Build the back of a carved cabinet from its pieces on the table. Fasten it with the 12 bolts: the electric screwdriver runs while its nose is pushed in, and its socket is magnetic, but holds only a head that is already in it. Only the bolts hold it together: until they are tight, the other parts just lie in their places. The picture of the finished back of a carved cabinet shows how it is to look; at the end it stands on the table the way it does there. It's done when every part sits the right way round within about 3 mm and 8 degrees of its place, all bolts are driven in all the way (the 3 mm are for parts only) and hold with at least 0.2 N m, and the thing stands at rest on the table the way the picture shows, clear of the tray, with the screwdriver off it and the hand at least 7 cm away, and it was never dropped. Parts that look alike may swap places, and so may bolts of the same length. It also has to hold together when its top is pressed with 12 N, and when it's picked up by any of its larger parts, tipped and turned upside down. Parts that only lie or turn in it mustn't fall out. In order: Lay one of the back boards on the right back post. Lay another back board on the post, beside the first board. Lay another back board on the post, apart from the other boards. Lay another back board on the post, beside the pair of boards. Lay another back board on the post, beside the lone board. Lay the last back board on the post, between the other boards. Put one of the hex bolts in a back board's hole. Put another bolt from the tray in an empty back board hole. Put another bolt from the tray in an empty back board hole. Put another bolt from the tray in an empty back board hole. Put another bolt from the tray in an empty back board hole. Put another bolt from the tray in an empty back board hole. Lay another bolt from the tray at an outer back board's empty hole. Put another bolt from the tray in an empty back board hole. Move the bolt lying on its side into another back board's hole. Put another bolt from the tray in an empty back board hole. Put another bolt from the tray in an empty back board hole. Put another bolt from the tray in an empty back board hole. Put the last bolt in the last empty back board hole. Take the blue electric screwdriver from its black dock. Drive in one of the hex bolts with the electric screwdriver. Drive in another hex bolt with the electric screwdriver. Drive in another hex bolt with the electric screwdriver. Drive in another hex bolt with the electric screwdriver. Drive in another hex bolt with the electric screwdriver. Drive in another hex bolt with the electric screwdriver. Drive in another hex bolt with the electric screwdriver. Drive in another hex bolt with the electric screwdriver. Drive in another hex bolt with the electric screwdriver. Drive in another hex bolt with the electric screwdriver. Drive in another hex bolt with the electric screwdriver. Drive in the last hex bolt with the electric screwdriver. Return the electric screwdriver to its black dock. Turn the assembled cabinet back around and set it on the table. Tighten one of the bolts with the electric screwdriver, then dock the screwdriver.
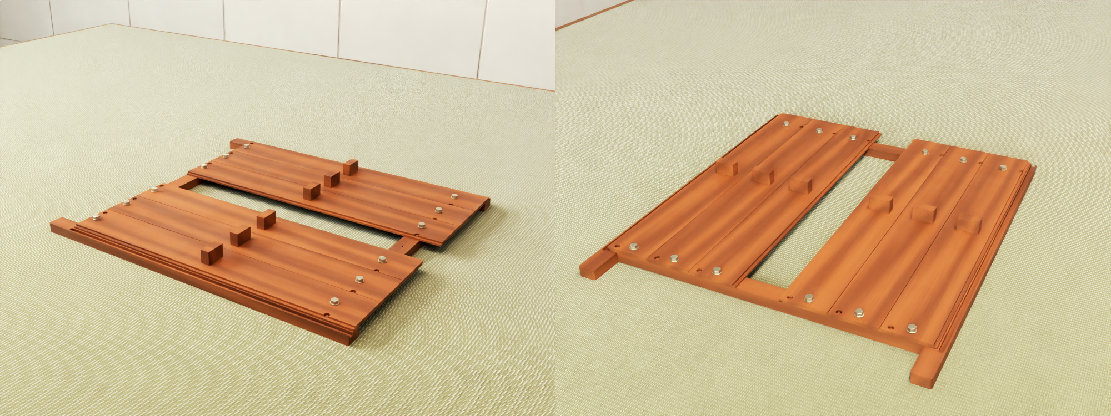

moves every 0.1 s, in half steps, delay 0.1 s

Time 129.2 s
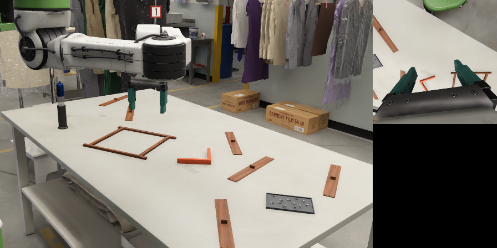C519 R474592558499600500403499526094e491536477

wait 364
B502503499
B505508496
B508512494
B510515493
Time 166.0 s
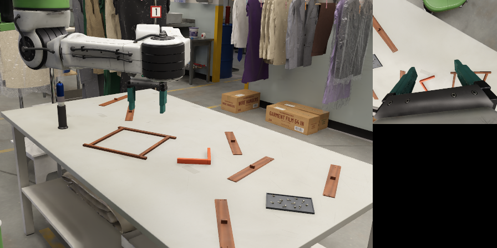C519 R473592559499600500403499526094e490536478

B513519491
B516523489
B518527487
B521531485
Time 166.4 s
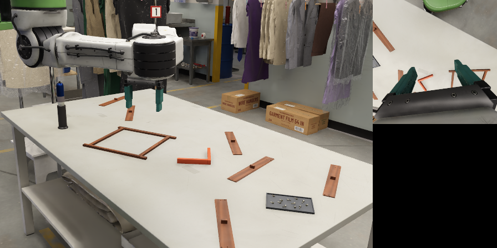C519 R469592565499600500404499529094e482536485

B524535484
B526538482
B528541480
B530544479
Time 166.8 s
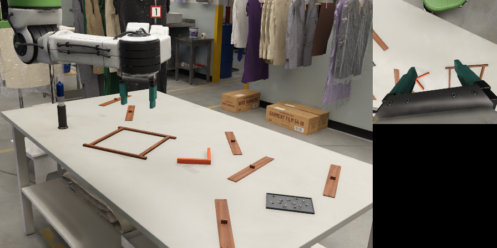C519 R464592574499600500406499534094e474536492

B532547478
B534549477
B536551476
B537554475
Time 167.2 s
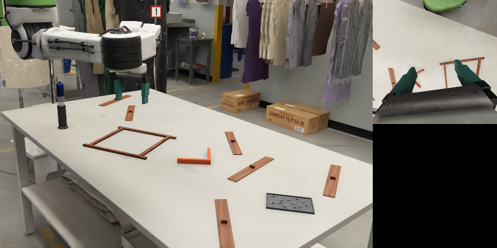C519 R457592588499600500408499540094e462536505

B538556474
B539557473
B540557472
B541558472
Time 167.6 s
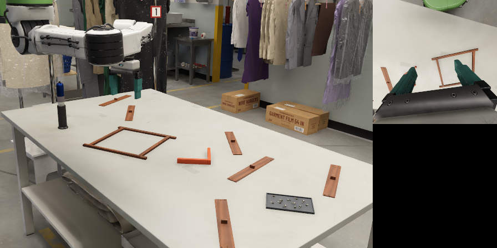C519 R449592605499600500412499547094e447536522

B542560472
B542560471
B541559471
B541559472
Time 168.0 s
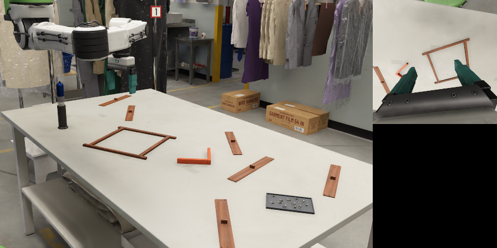C519 R443592624499600500416499555094e434536542

B541559472
B541558472
B540557473
B538555474
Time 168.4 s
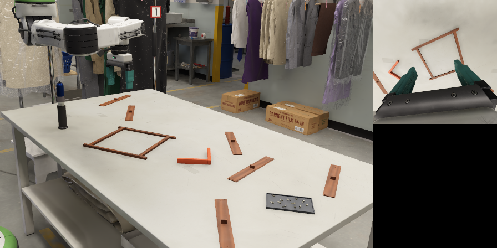C519 R439592643499600500422499562094e422536562

B537553475
B536552476
B534550476
B532547477
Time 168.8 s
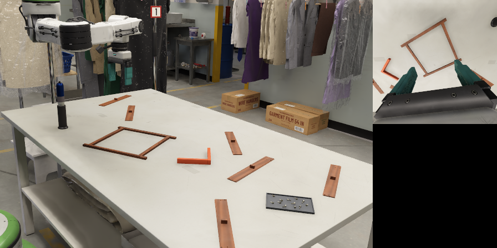C519 R436592664499600500427499569094e411536586

B530544479
B528541481
B526538482
B524535483
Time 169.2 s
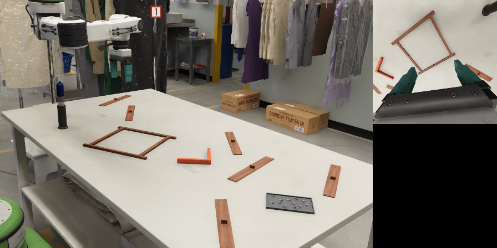C519 R435592678499600501432499573094e406536602

B522532485
B519528487
B516524489
B513520491
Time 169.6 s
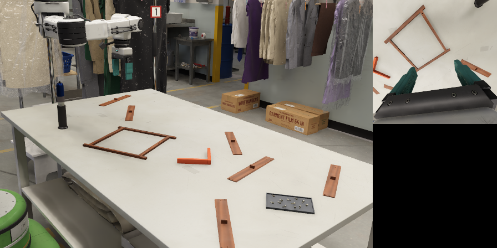C519 R435592687499600500435499576094e403536611

B511516493
B508512494
B505507496
B502503499
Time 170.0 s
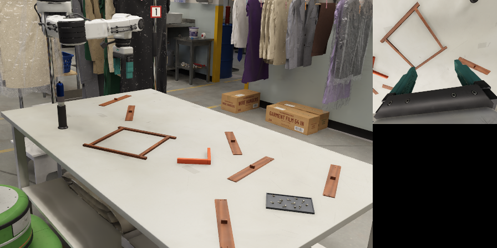C519 R435592693499600500437499578094e401536617

hold
hold
hold
hold
hold
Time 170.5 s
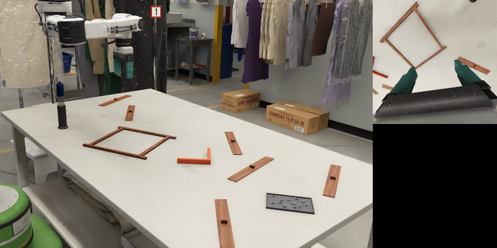C519 R435592693499600501437499578094e401536618

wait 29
R499498502
R498496508500502500500
R498494517500504500460
R499498538500508500460
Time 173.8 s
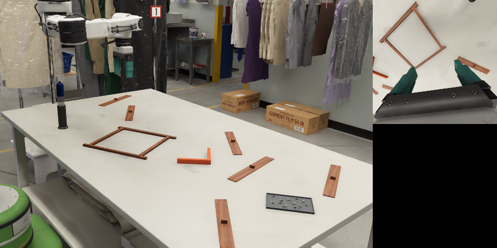C519 R435592695499600501438499579094e403536619

R498506555500512500460
R496522572500516500460
R495534583500518500460
R494544589500520500460
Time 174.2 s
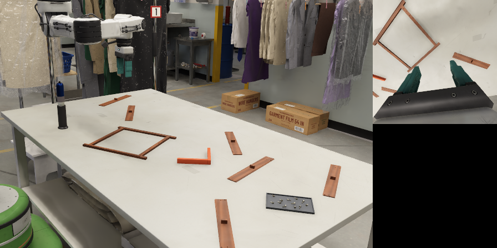C519 R434596710499600500447499585064e418537629

R494548589500520500465
R492552588500518500500
R492554588501518498500
R493554587503518499500e556550583
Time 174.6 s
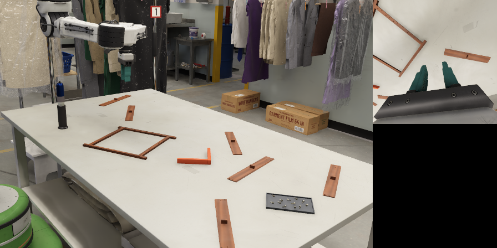C519 R432607729499600500460500592029e436544647

R497556584502518501500
R498558582500518500500
R498558582501518498500
R497558580501518498500e521552581
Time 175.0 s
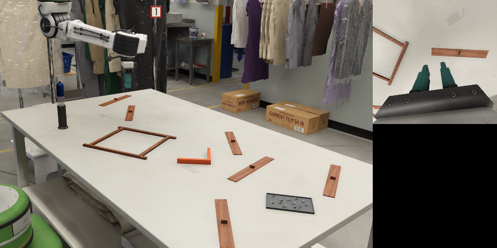C519 R432620747499600500473500596029e445555666

R496560577500516500500
R495564579500516500500
R495566579503516499500
R494560567503514499500
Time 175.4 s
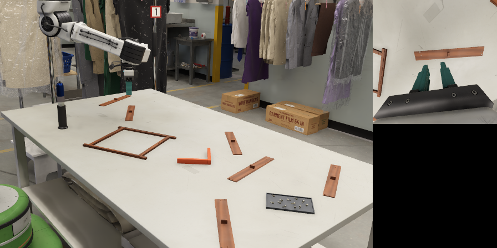C519 R431634764499600500486500599029e447566684

R496552552501512498500
R499536533501508498500
R498522517
R499508506502502501500
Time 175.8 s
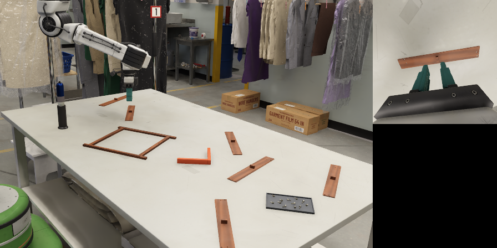C519 R430642772500600500492500600029e447570692

R499502502
R500498500500500500500
hold
hold
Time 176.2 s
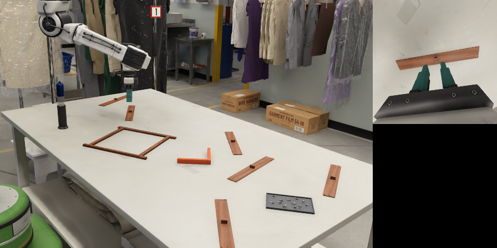C519 R430643772500600500492500600029e447571692

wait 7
R500502500
R502508501e498512499
R502518501500500500491
R504528502
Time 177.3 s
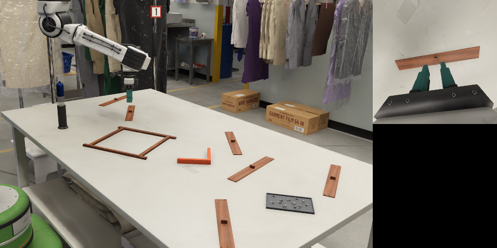C519 R431644773500600500492500600029e447572692

R503538504
R502544505500502500500
R502540505
R501530503
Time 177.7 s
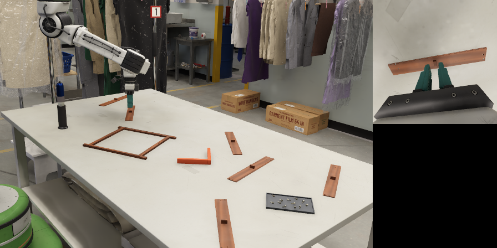C519 R431653773499600500493500600020e445576694

R500520500
R500512500
R500510500
R500508500
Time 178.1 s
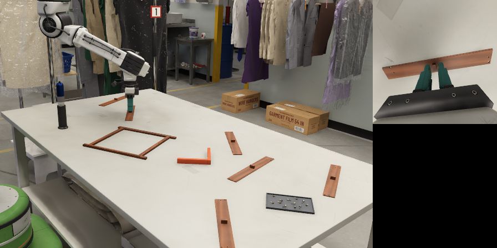C519 R431657774500600500493500600020e444578694

R500508500
R500508500
R500506500
hold
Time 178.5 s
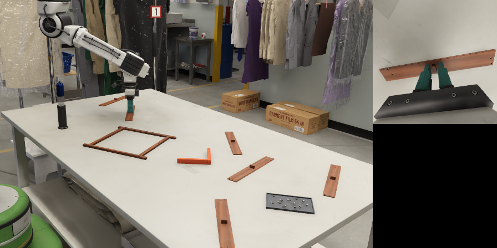C519 R431659774500600500493500600020e444579695

R498500499
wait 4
R500500500
hold
hold
hold
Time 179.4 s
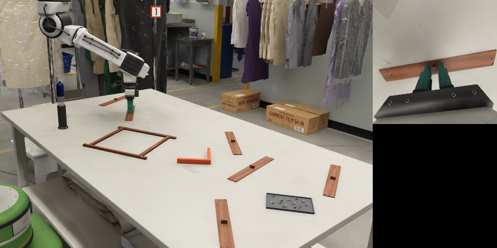C519 R431659774500600500493500600020e444579695

R500498500500500500497
R500498500500500500497
hold
R500500500
R500500500500500500497
hold
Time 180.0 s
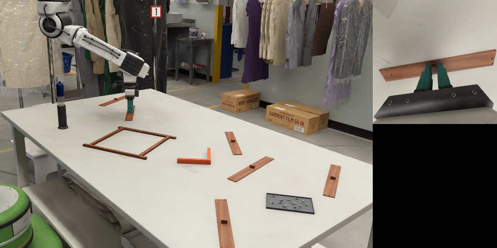C519 R431659774500600500493500600014e444579695

R500500500500500500497
hold
R500500500500500500497
hold
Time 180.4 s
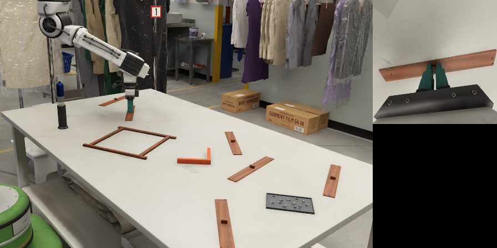C519 R431659774500600500493500600008e444579695

R498498499500500500497
hold
R500500500
hold
hold
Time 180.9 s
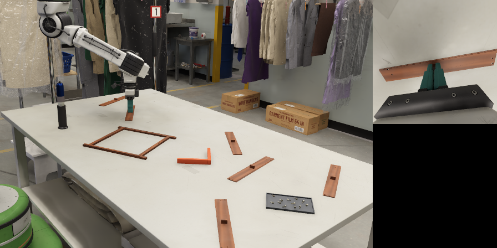C519 R431659774500600500493500600006e444579695

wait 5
R501494498e497504494
R501488498
R500478496500502500500
R502468492500506500500
R504456475500514500500
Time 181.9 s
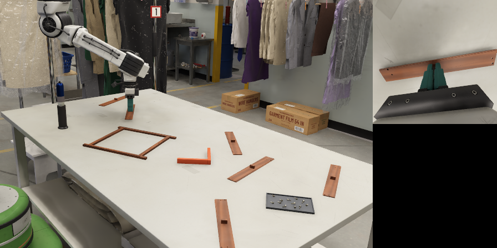C519 R431656773500600500494500600006e444578693

R507450456500524500500
R509456430500538500500
R510464411500548500500e478494403
R512472403500554500500
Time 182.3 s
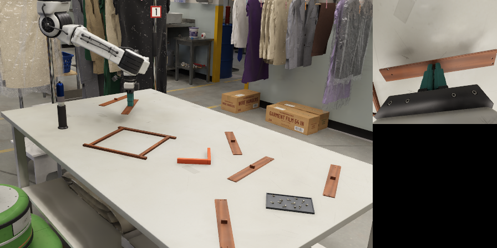C519 R433647764500600500512500599006e444574683

R513480401500558500500
R516486396499558502500e451500395
R518488392499560502500
R516490396498560499500
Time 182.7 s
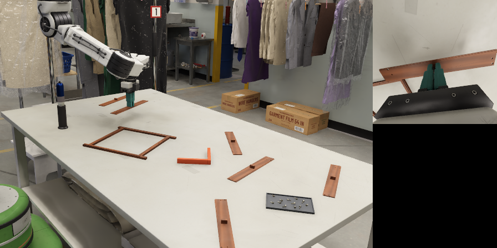C519 R436642742500600501552499586006e435574660

R514490399498558499500e429498411
R515494397500560500500
R515498393500560500500
R515502393499560502500e415498429
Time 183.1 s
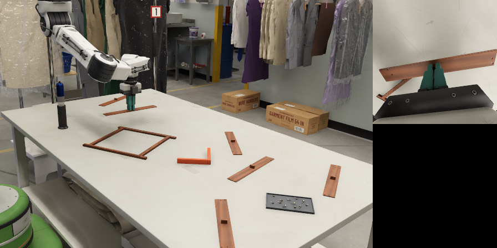C519 R440641720500600501584499554006e420574639

R513504396499558502500
R512508398500558500500
R512512398498560499500e417504459
R514516399498558499500
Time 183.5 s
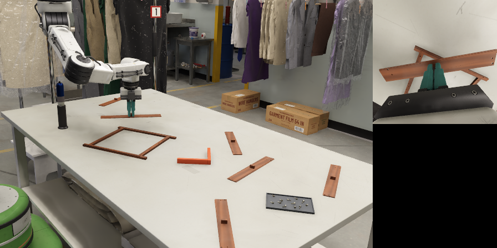C519 R443642697500600501599500513006e401573625

R514520404500554500500
R511522413500548500500
R508524428500540500500e453516491
R505522451498528499500
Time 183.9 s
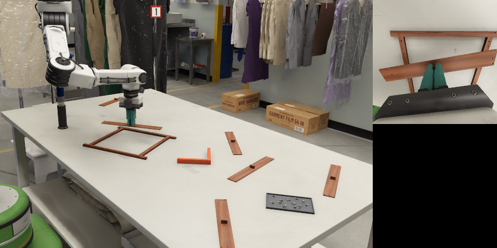C519 R446646674500600500595500468006e383575619

R503518472498516499500
R502508488500508500500
hold
hold
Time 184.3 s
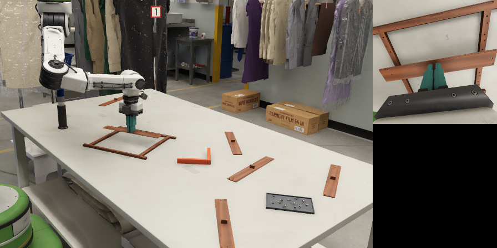C519 R446650669500600500590500457006e381577619

hold
hold
hold
hold
R500500500
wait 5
R501502503
R502504505
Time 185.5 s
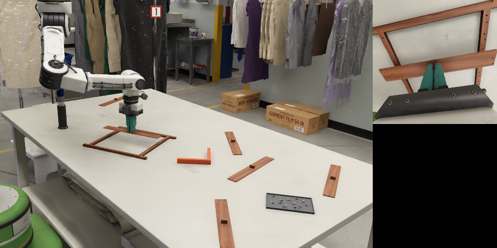C519 R446650669500600500591500458006e381577619

R503508508
R504514509
R503518511
R503518511
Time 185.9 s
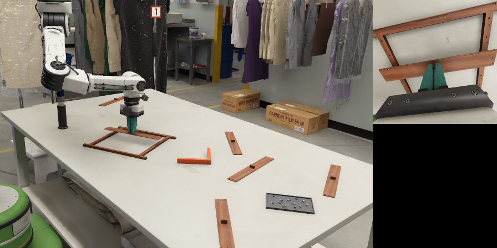C519 R447652671500600500591500458006e382578620

R503514508
R502510505
R501508503
hold
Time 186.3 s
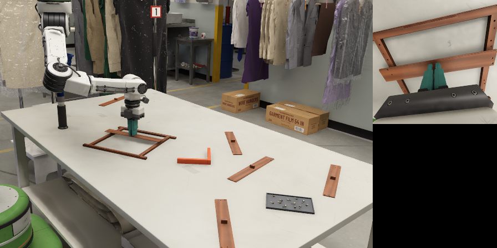C519 R448655672500600500590500457006e384580622

R500504500
R500504500
R500504500
hold
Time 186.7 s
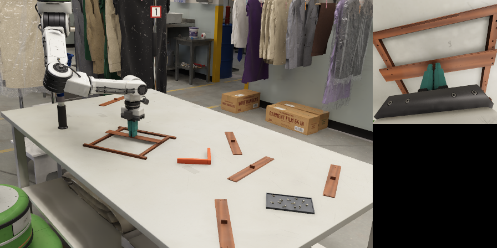C519 R448656672500600500591500458006e384580622

R498502499
R498502499
R500502500
R500502500
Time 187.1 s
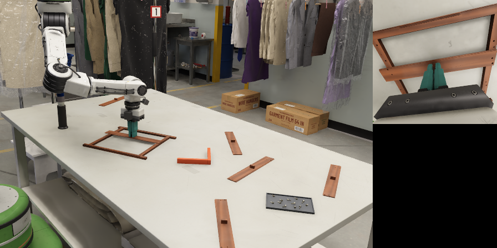C519 R448657672500600500591500458006e383580622

hold
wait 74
R500502500502500501512
hold
hold
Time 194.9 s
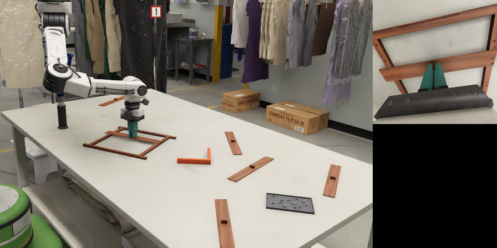C519 R448657672500600501591500458006e383581622

hold
hold
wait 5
R500498500
R500492500
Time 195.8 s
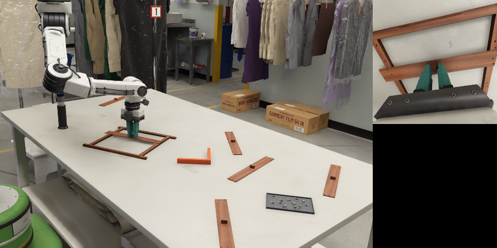C519 R448657672500600501591500458018e383581622

R502486501
R503478506500502500500e504496502
R508470515500504500500
R518466534500508500500
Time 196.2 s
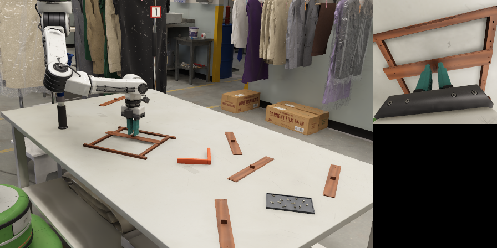C519 R448654673500600501590500457018e384580622

R529468553500510500511
R540472570500514500500e568512533
R544478579498518499500
R544486588498520499500
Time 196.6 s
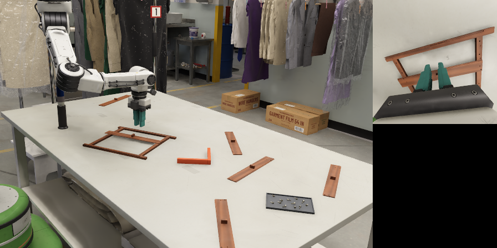C519 R456647687500600500585500447028e398581628

R542490592500522500500
R539490595500522500500e572520565
R538488596500522500500
R535490602500524500500
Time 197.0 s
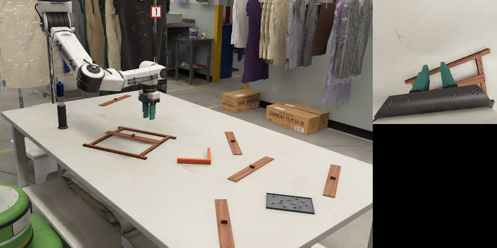C519 R465645708499600500575500434029e415585642

R532492602501524498500
R525492603501524498500
R521492603501524498500
R516494603500526500500e544510584
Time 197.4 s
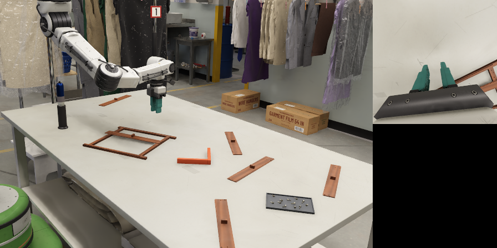C519 R471643730500600500561500421029e428586659

R510494602500526500500
R500494604501526498500
R493492605501526498500
R487492604501528498500
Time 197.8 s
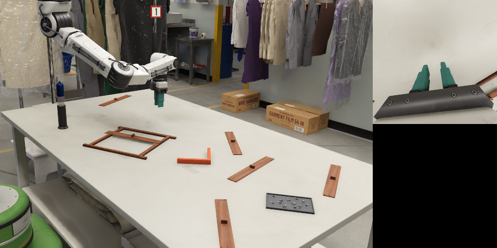C519 R472642750499600500547500412029e435587673

R483492602500528500500
R474494597500528500500
R467496593501528498500e504508579
R457496592501528498500
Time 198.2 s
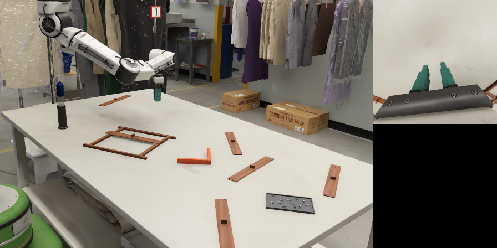C519 R466640774499600500524500403029e439587696

R450496591500526500500
R445498589500526500500
R440498586501526498500
R434500583501526498500
